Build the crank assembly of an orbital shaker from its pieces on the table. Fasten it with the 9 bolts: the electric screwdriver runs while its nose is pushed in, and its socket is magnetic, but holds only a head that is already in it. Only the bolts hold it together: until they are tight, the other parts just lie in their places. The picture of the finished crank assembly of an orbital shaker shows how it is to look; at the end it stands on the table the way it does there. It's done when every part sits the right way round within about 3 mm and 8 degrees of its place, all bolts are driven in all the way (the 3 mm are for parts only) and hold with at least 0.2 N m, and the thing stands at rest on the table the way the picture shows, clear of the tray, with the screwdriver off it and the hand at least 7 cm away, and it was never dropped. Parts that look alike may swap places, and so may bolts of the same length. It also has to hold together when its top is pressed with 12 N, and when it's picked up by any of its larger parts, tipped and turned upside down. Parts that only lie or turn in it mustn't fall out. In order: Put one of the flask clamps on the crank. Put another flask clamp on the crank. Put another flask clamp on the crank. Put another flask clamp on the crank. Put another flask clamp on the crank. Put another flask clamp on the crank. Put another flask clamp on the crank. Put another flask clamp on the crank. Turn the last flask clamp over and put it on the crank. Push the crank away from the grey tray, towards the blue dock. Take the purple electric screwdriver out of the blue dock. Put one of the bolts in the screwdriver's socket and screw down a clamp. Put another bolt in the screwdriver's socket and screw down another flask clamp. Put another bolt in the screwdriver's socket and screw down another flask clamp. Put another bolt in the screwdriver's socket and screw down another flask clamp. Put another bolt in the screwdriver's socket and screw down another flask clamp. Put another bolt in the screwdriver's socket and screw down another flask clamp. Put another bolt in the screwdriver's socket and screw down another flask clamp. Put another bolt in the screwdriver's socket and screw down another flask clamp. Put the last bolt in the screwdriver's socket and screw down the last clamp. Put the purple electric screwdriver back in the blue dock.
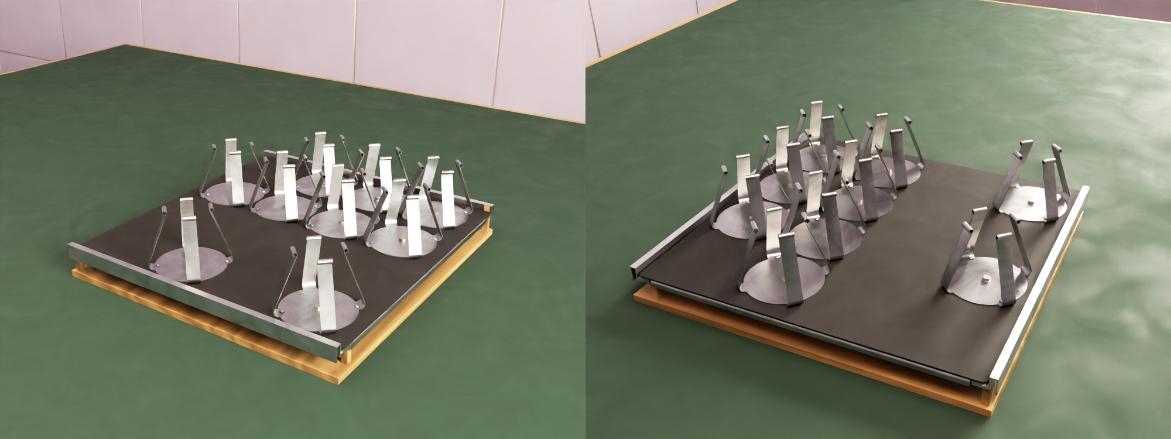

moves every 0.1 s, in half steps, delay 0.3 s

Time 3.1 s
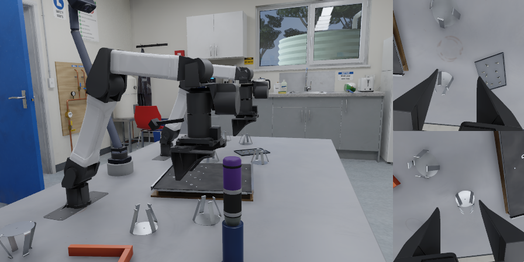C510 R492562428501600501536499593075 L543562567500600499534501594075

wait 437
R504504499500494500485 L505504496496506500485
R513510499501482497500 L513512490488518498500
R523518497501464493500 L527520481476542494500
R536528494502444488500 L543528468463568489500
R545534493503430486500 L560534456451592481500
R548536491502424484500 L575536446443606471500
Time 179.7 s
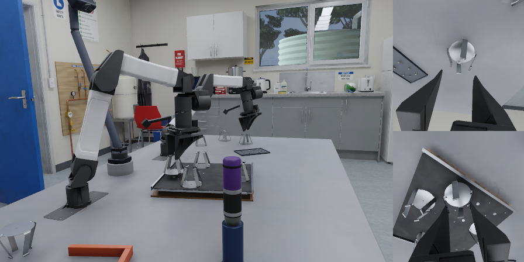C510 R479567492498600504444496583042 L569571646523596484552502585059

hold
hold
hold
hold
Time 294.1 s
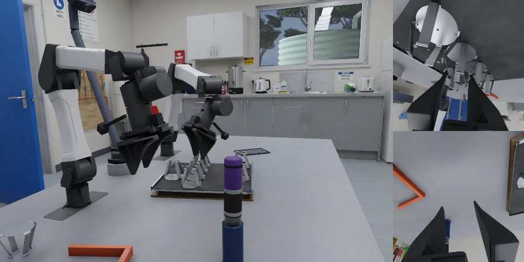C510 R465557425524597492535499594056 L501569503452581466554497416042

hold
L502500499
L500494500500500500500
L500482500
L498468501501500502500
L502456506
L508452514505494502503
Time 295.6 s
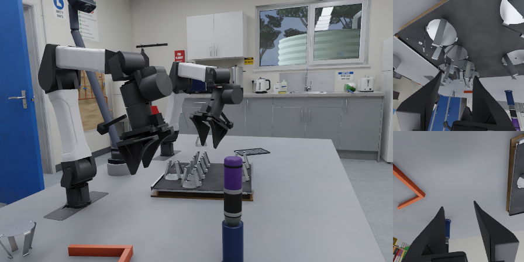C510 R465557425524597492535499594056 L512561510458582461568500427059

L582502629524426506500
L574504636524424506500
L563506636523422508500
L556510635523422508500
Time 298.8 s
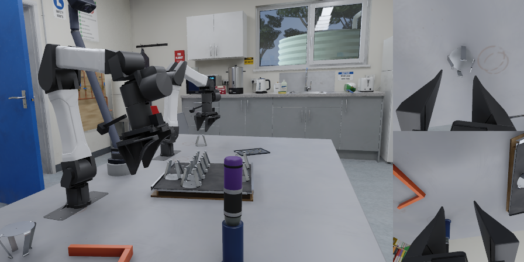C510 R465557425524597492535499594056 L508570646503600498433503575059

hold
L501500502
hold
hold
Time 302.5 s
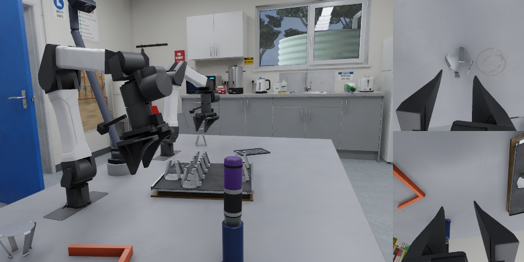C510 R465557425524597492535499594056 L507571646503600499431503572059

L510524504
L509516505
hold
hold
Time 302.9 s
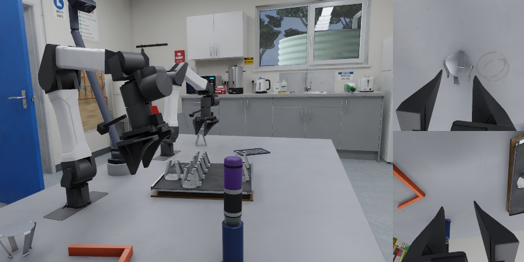C510 R465557425524597492535499594056 L507576646502600497431504572059

L505504502501500497477
hold
hold
hold
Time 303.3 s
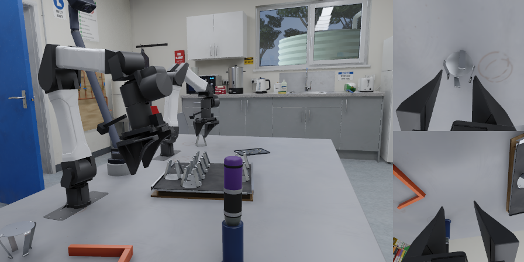C510 R465557425524597492535499594056 L507578646503600498431504572059

hold
L501500497498500501492
L497498493496500501500
L497488493498500501500
L499476496499500498500
L497462499
L497450499
L495452498
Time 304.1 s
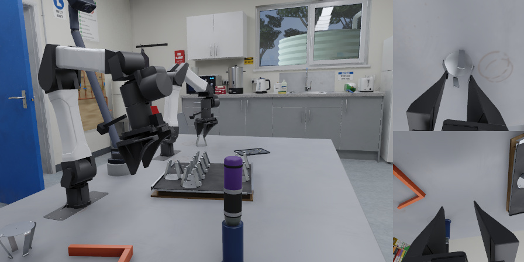C510 R465557425524597492535499594056 L507578646503600498431504572042

L493460494
L492472490
hold
L494490491
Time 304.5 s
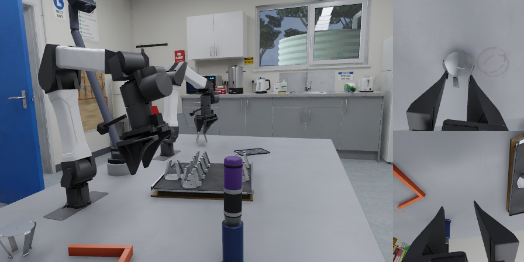C510 R465557425524597492535499594056 L508572647505600500430504572042

hold
hold
hold
hold
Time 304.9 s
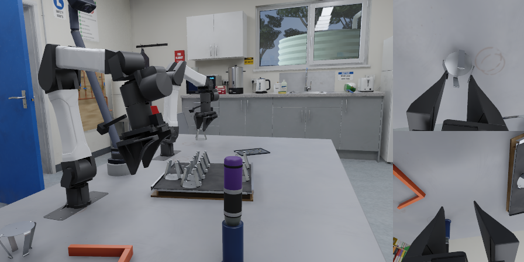C510 R465557425524597492535499594056 L507569647504600498430504572042

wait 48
L503496497
L514494486499506498500
L529490471499512498500
L551488449499524498500
L570484429501536497500
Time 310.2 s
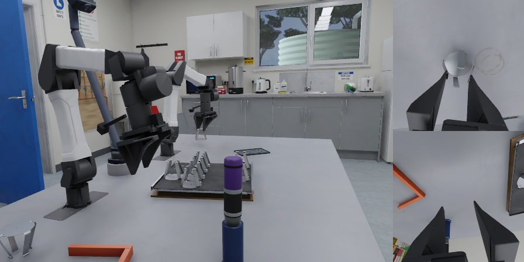C510 R465557425524597492535499594056 L507569647504600498430504572042

L583480406501544497500
L585476390499546498500
L580474377499548498500
L571474370497546499500
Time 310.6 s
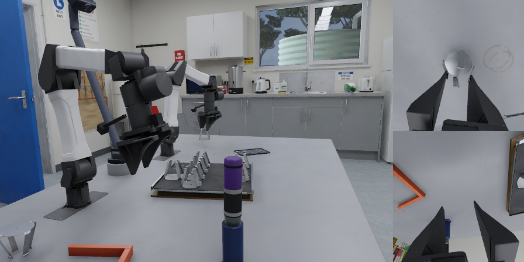C510 R465557425524597492535499594056 L513568641504600498439504579042

L557476363498546501500
L543478360498546501500
L530480354498546501500
L519480354498546501500
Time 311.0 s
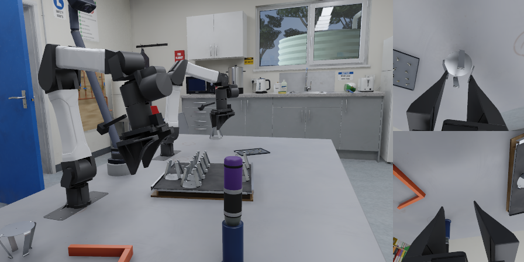C510 R465557425524597492535499594056 L527565624506600498464504593042

L508480354499546503500
L498478354499544503500
L485478355499544503500
L471480359499544503500
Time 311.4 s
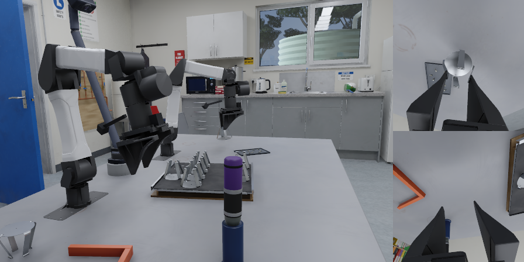C510 R465557425524597492535499594056 L534562602507600496491505599042

L458482362499544503500
L444486365499544503500
L435488369499544503500
L426488375499544503500
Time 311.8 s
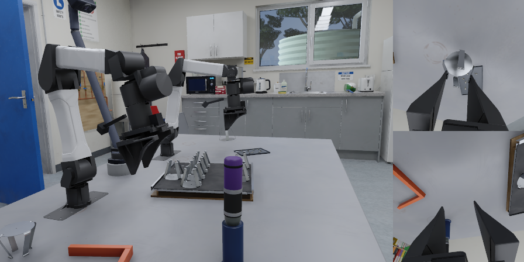C510 R465557425524597492535499594056 L534558579507600493517506598042

L416484381499544503500
L405480387499544503500
L398482396499544503500
L391484406499542503500
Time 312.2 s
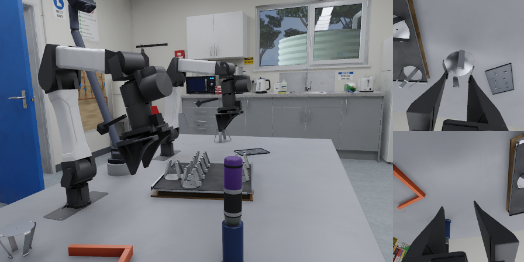C510 R465557425524597492535499594056 L526556557505599490543507590042

L386484414501542502500
L380484421501542504500
L382486431501540504500
L390494445503534503500
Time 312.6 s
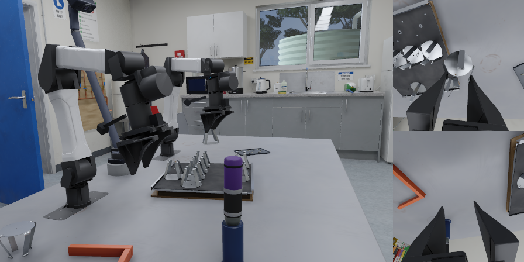C510 R465557425524597492535499594056 L511554540502599488565508576042

L412514462506524504500
L438534475509514505500
L469554487510504504500
L490564491512500502500
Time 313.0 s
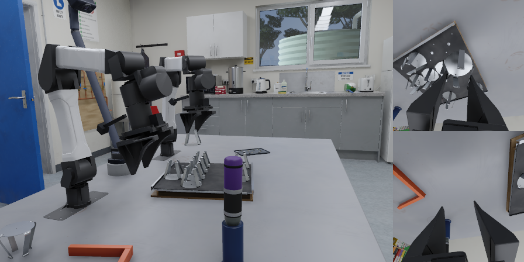C510 R465557425524597492535499594056 L493551527499599487581509558042

L501564491509498501500
L505562491508498499500
L506552493
L506540493504498499500
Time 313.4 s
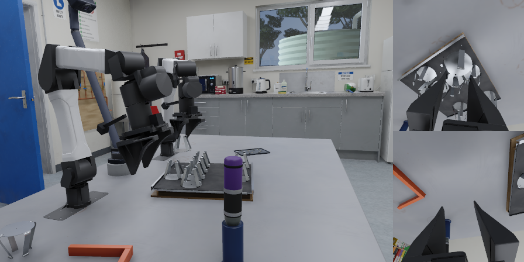C510 R465557425524597492535499594056 L485557525495600493585508553042

hold
hold
hold
L503504497
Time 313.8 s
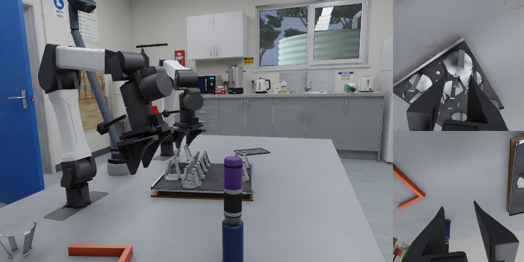C510 R465557425524597492535499594056 L485566525494600498584506553042

hold
hold
hold
hold
hold
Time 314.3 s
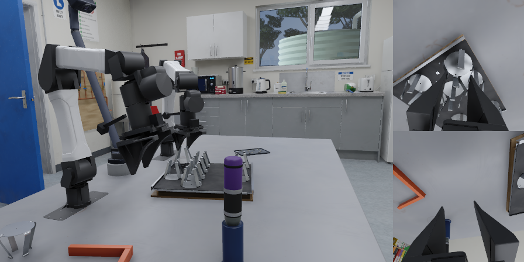C510 R465557425524597492535499594056 L486567525494600498584506553042

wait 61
L499508498
L495514498
L495520498
L499520498
L501516497
hold
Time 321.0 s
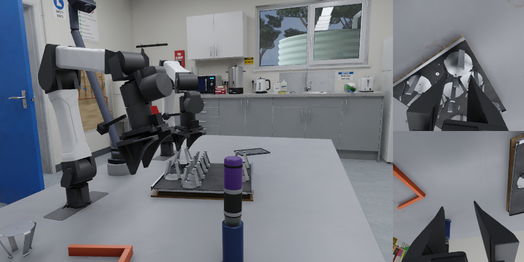C510 R465557425524597492535499594056 L485568525494600498584506553042

L502506495
hold
hold
hold
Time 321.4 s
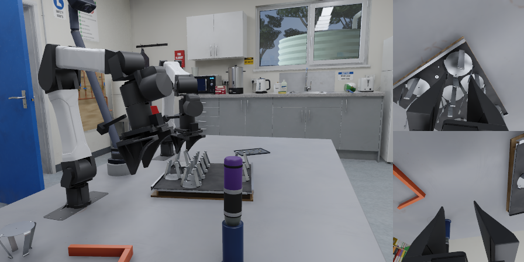C510 R465557425524597492535499594056 L485570525494600499584506553042

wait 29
L504504494
L504506494
L504510494
L503512497
hold
hold
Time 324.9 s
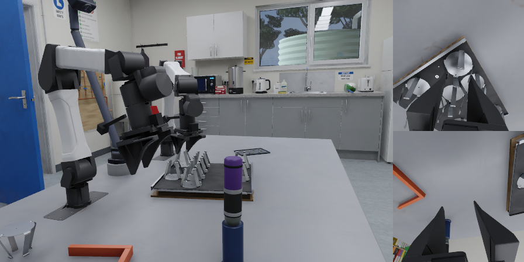C510 R465557425524597492535499594056 L485570525494600498584506553042

hold
hold
hold
hold
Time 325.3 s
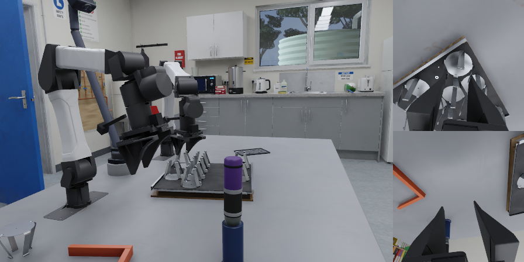C510 R465557425524597492535499594056 L485571524494600498584506553042

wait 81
R497500497500502500518 L503504497499498498514
R490502485499506498500
R478506468499514496500
R461510440499526496500 L502500499
R445514421499538496500 L500492500
R427520411496544495500 L498478501500500500500
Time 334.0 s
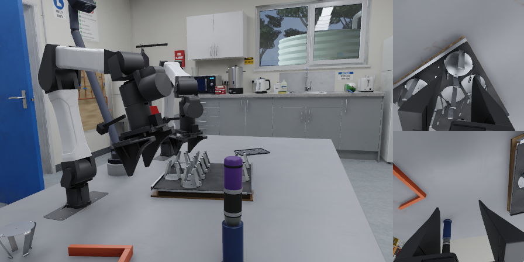C510 R464557424524597491537499593074 L485571524494600498584506553056

R412522410495548493500 L502464506
R401524415494550491500 L519456516498496501500
R396522419493548492500 L541456533498490501500
R390520424493548492500 L568462552497482499500
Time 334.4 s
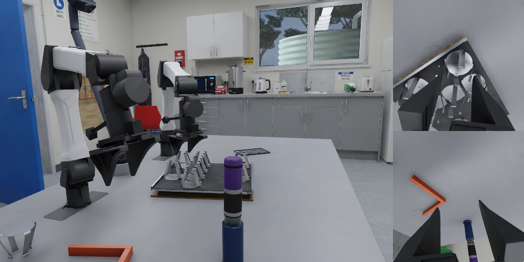C510 R454559413522597486556500583074 L485570524494600497584506553056

R384518432491546493500 L590468569494478496500
R386516442491544493500 L601472585491474495500
R393516454491540495500 L603476596489474494500
R407514466491534495500 L602480604488474492500
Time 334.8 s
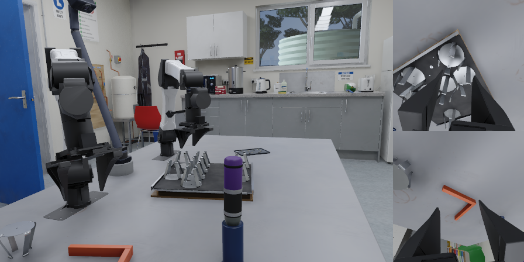C510 R436563401518596478578500563074 L492564528496600494580507560056

R419514474491528495500 L595482608487476490500
R434512479490522496500 L585484615488476486500
R444510484490518496500 L574486619490476485500
R452508487490514497500 L564488623491476484500
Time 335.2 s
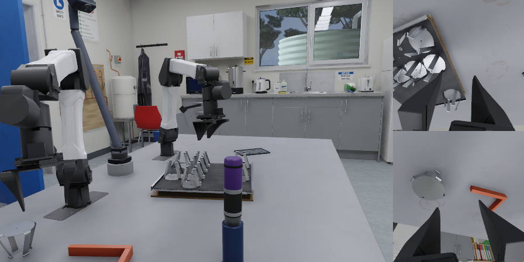C510 R419566395513595471591500542074 L509561543501599490568507573056

R457504489492512497500 L555490620491476484500
R468502491493508499500 L543492608493480483500
R479500491 L533492592494484485500
R491500493496502500500 L525492574494490485500
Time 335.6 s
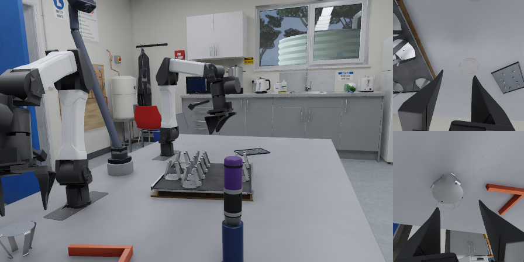C510 R409567394510594467595501530074 L520558562509599486555506584056

L518492562494492485500
R500500496497498499500 L515492552495494487500
L510494546496494489500
L509496533
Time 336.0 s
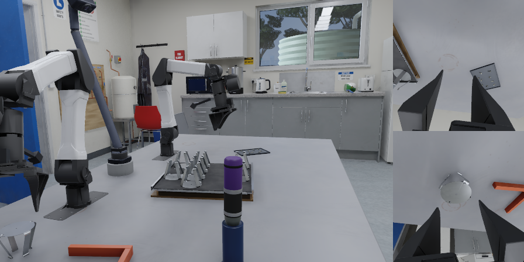C510 R405568393509593465596501527074 L525557577518597486544505590056

L507498523498498494500
hold
L503500503499502496500
hold
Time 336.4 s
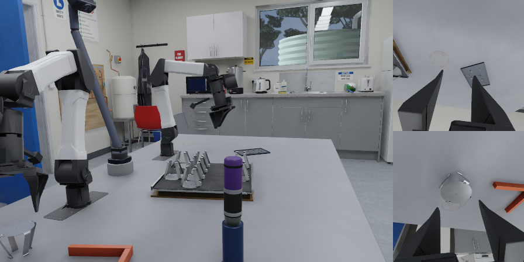C510 R405568393509593465596501527074 L526556584523596486540504592056

hold
hold
hold
hold
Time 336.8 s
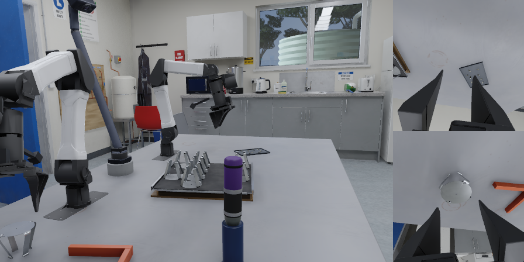C510 R405568393509593465596501527074 L526556585524596486540504592056

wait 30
R500504496
R500510496
R500520496500500500500
R499528496500502500500
R498536494
R495538493498504501500
R494536491
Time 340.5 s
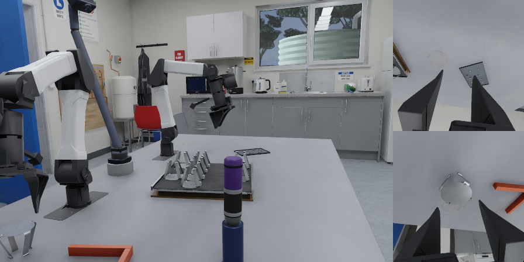C510 R405569393509593466596501527074 L526556585524596486540504592056

R496532489
R496526489
R498518490496502501500
hold
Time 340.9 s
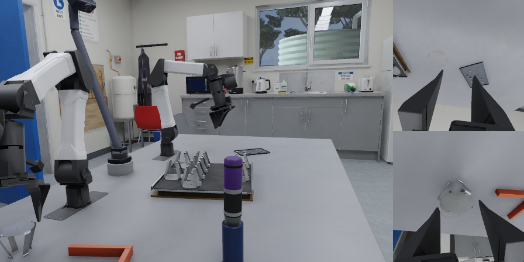C510 R405575394509594467596500526074 L526556585524596486540504592056

hold
hold
R497502497499502503486
R497502497
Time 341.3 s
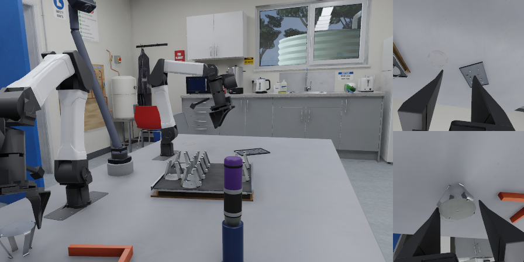C510 R405578394509594467596500526074 L526556585524596486540504592056

hold
R497500499
R497498503501502502495
R497490503
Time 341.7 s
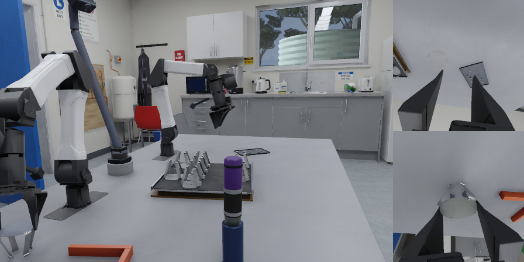C510 R405578393508594466597501526064 L526557585524596486540504592056

R497480503
R499466503
R501458502
R500458506
R499466509
R499478513
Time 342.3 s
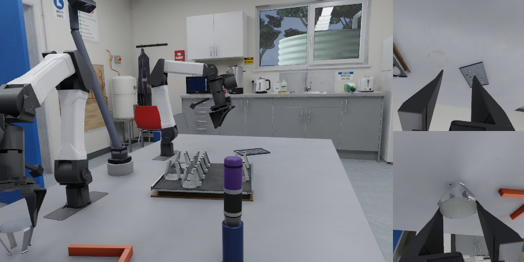C510 R405575392508593465597502526064 L526557585524596486540504592056

R499488513504502500500
R498496512
hold
hold
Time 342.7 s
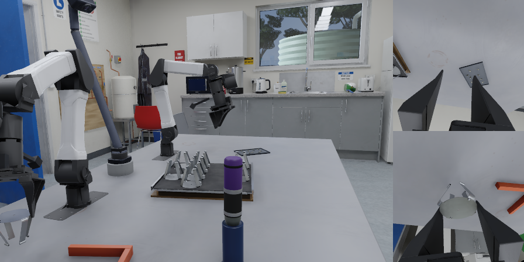C510 R405570392508593465597502526064 L526557585524596486540504592056

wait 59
R499498503500502500500 L504498499499502498503
R510500494499502496500 L511498485492498497500
R527504481494504491500 L520498464485492495500
R555504461489504483500 L529498432471480497500
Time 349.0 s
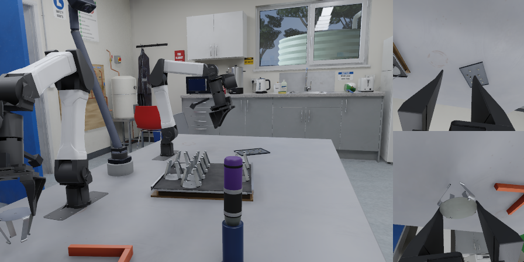C510 R405570393508594466597501526064 L526557585524596486540504592056

R585504442481504475500 L537496399458466497500
R613496427475504465500 L541490371444456501500
R632488421474504457500 L546484350434450503500
R645482420474504450500 L545472338428446509500
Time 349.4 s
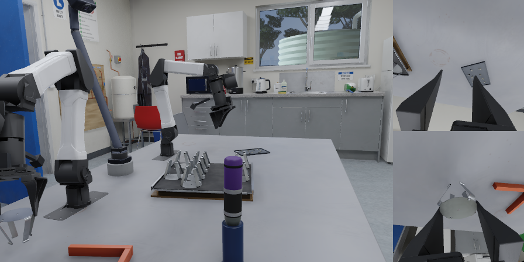C510 R408570392510593465597500526064 L527557583524595483539507592059

R654476427477502447500 L542462330422448516500
R662470442480500444500 L534450327420450526500
R670464456483498442500 L528440329418454533500
R673462469489496440500 L516430330419458541500
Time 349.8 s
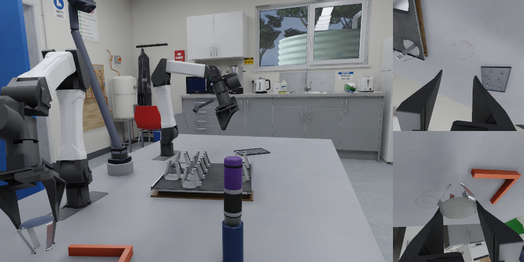C510 R424570384524587458595488528064 L531556565527590465522529593059

R674458482493494440500 L504420332420464547500
R669452497497492439500 L492412341423470555500
R666446511501488439500 L484408353425476560500
R662440523506486439500 L479412373434482561500
